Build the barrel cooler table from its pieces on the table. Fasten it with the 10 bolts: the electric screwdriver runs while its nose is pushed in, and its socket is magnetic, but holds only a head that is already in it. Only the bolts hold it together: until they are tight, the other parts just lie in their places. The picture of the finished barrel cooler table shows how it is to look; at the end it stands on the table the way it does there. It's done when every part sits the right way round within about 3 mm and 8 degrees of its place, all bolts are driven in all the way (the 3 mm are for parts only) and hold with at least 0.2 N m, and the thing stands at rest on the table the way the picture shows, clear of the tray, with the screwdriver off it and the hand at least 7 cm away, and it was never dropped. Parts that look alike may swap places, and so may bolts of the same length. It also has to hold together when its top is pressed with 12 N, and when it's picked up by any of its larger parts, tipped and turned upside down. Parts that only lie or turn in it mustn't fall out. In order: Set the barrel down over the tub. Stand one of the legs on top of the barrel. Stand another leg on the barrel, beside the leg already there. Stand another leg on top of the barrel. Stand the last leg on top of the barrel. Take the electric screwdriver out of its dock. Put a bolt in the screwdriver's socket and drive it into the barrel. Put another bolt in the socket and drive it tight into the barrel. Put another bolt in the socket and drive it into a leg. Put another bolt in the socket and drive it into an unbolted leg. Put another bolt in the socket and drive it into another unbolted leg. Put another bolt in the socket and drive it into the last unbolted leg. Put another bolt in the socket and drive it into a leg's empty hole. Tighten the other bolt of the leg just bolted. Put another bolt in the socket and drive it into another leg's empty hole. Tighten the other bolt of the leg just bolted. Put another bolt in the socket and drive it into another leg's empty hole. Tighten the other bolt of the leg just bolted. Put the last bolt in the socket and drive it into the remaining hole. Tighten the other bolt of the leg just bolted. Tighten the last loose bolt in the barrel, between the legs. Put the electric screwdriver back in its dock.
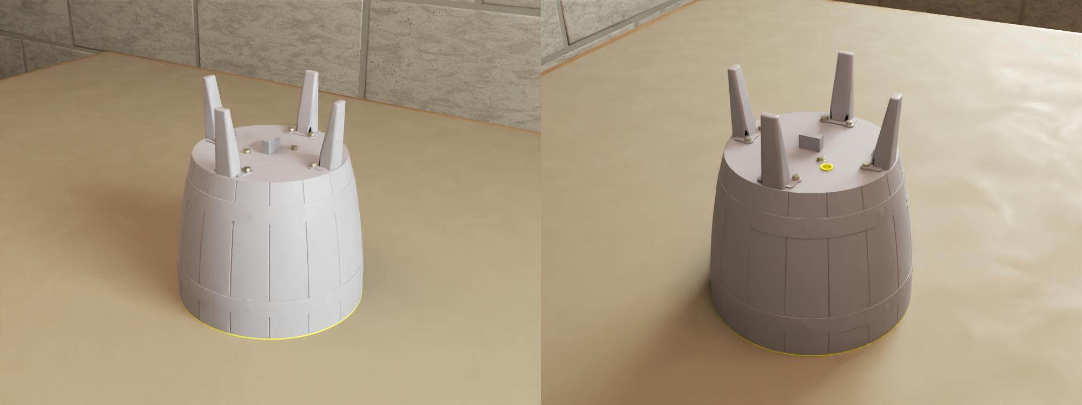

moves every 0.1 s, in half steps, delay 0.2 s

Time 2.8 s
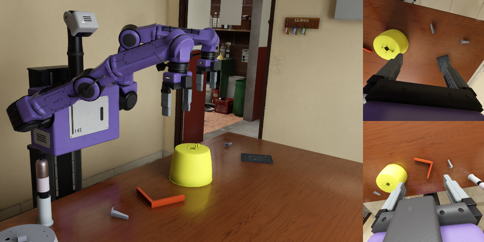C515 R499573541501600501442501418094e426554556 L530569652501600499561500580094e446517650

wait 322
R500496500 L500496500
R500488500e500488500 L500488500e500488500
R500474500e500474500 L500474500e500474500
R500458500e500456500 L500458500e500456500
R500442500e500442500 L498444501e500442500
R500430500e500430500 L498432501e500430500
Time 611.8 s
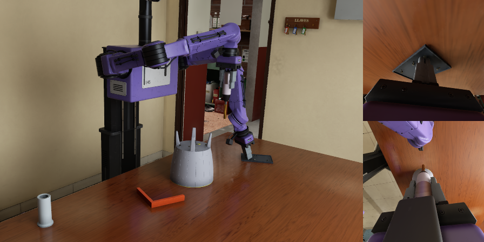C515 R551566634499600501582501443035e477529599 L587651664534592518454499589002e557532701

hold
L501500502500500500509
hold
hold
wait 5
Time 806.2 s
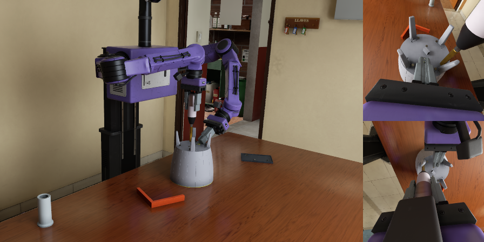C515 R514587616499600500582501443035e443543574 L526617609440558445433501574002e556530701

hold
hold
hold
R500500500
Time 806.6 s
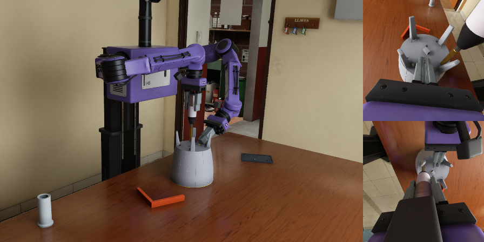C515 R515587616498600500582502443035e443543574 L526617609440558445433501574002e556530701

hold
hold
hold
hold
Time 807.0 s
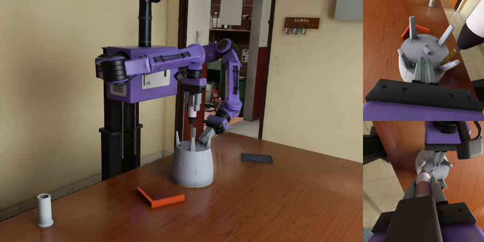C515 R514587616498600500582501443035e443543574 L526617609440558445433501574002e556530701

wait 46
R500502500
hold
hold
R500502500502500499500
hold
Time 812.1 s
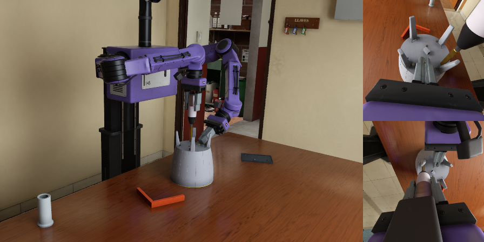C515 R514587616498600500582501443035e443543574 L527617609440558445433501574002e556530701

R500504500
R500504500
hold
hold
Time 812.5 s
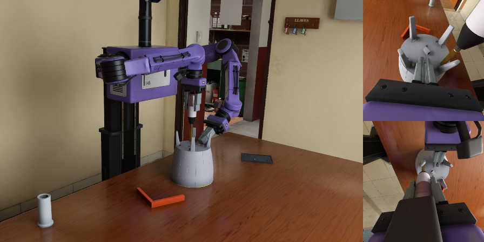C515 R514587616499600500582501443035e443543574 L526617609440558445433501574002e556530701

hold
hold
hold
hold
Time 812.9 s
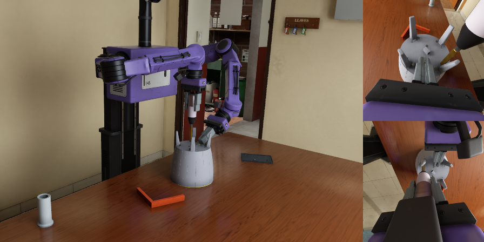C515 R514587616499600501582502443035e443543574 L526617609440558445433501574002e556530701

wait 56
R500500500
hold
hold
hold
hold
hold
hold
R500504500
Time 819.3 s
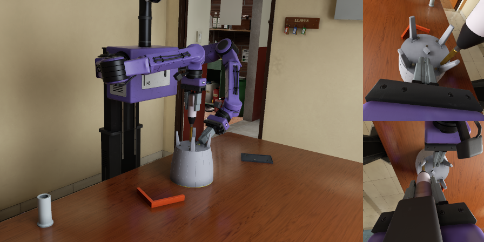C515 R514587616499600501582502443035e443543574 L527617609440558445433501574002e556530701

hold
hold
R501504502
hold
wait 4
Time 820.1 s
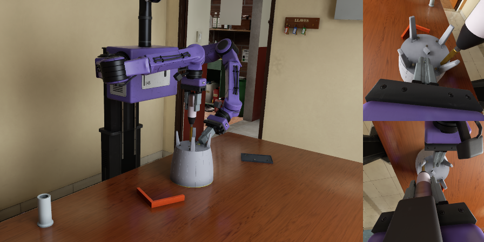C515 R514587616499600500582501443035e443543574 L526617609440558445433501574002e556530701

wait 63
R500498500
R500490500
R500486500
R500486500
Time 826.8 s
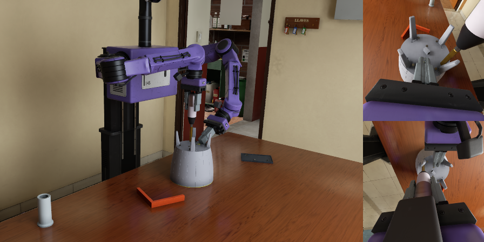C515 R514587616499600500582501443035e443543574 L526617609440558445433501574002e556530701

R501486502
hold
hold
R500496500
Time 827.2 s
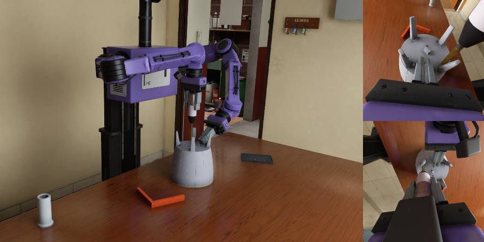C515 R514586616498600501582502443035e443542574 L527617609440558445433501574002e556530701

hold
hold
hold
hold
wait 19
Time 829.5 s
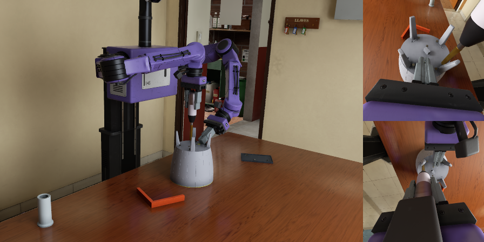C515 R514585616499600501582502443035e443542574 L527617609440558445433501574002e556530701

hold
hold
hold
hold
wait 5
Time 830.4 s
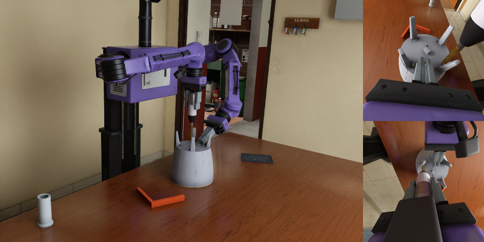C515 R514585616499600501582502443035e443542574 L527617609440558445433501574002e556530701

hold
hold
hold
hold
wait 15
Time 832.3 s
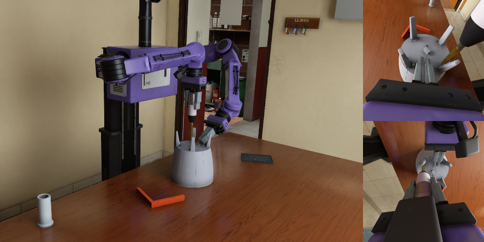C515 R514585616499600501582502443035e443542574 L527617609440558445433501574002e556530701

hold
hold
hold
hold
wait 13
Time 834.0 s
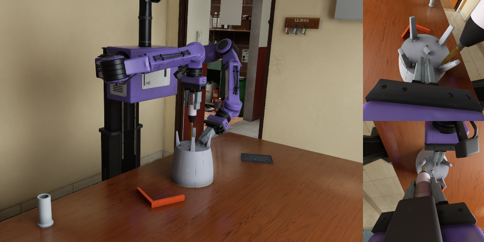C515 R514585616499600501582502443035e443542574 L527617609440558445433501574002e556530701

hold
hold
hold
hold
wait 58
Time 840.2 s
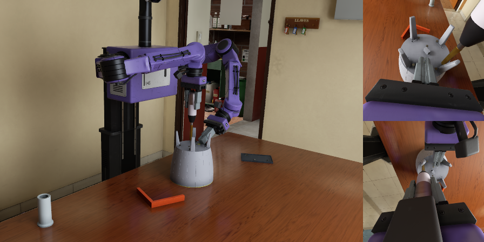C515 R514585616499600501582502443035e443542574 L527617609440558445433501574002e556530701

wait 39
R500496500
R498480499 L506484507
R495456497 L517464516
R495422497499500498500 L541446537
R500396500499498496500 L565442558502500499506
R528398513503496487500 L585446565508500500500
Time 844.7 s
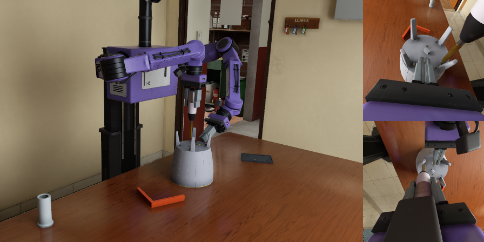C515 R514582615498600501582502443035e443541574 L528614610440558445433501574002e556528702

R565420528507494478500 L599450561519498501508
R594448544506496476500 L607456546529496501500
R607466553506498482500 L612462533539494500503
R608478559502502493500 L610470527547494498500
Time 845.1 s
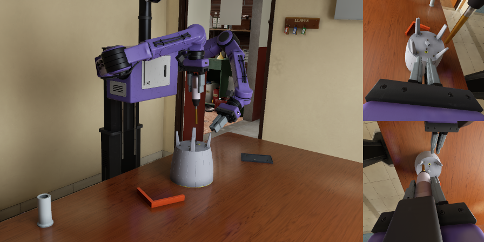C515 R522567619507600503583496445035e447534577 L543604620440562448432495573012e557518711

R607484563499502502500 L609472529549492498500
R602490560495504512500 L606478534551490497500
R595494554494502516500 L603484539548488496500
R578496544494502516500 L601494546548486494500
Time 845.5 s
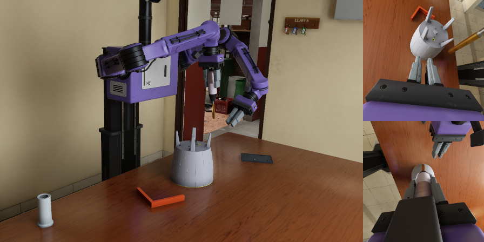C515 R537564626509600504583495444035e459532583 L559600624442572461430480568015e554516708

R558498532495502512500 L597504553547482490500
R536500520496502507500 L590516561546480486500
R520502511 L583530571544478485500
R507504504 L573544582541476481500
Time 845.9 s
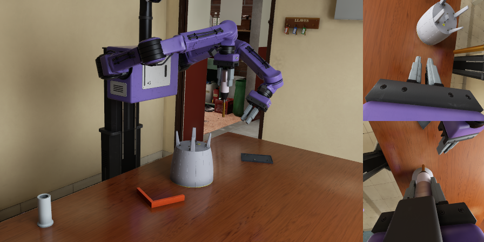C515 R550563634500600501582501443035e475526598 L577599632448583478422466553015e553521703

R502504501 L563558591538474478500
R500504500 L548570597533472475500
R500504500 L534582599528470472500
R498504501 L520588600523470469500
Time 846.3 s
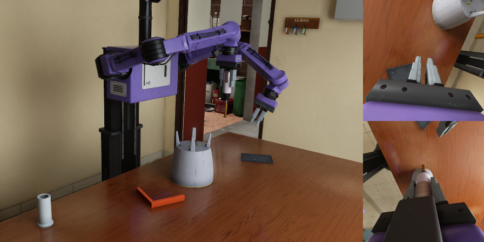C515 R551564634499600500582501443035e476526600 L587607646460591490413465534015e553520703

R499504502 L511592598521470468500
L502592597518472466500
L494594595514472467500
L488594590512472468500
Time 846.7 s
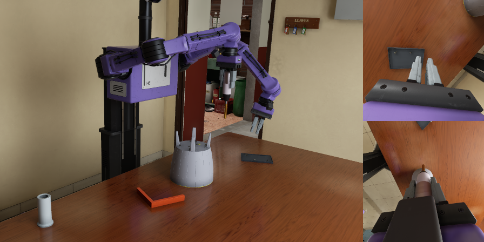C515 R551565634499600500582501443035e476527600 L590620659474597496405476517015e551516703

L485594585510472468500
L488590571509476471500
L491586554507482478500
L495574534
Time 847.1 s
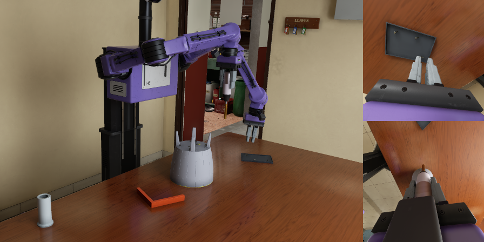C515 R551565634499600500582501443035e477527600 L588635674492600500400492501015e548514700

L496562517
L498542507
L499526502
L499512502
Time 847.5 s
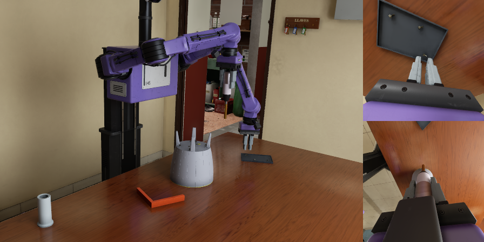C515 R551566634499600500582501443035e477527600 L587647679499600502400499494015e548520697

L499508502
L498506501
L498506501
hold
